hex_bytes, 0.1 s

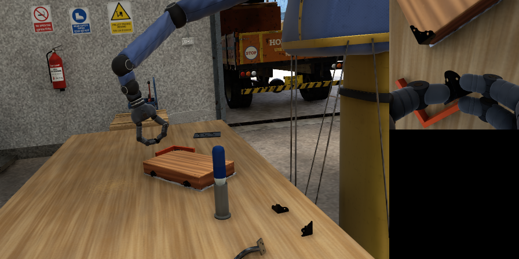R -196 376 1448, 34 94 1, -92 34 -21, 10, tips 0 -17 157, 15 16 160, -15 16 160. Base. Camera 1222, -2 23 97, 100 8 0

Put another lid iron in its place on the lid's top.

8F985D7FC82680184FFFF800800800800800800800800800800800800
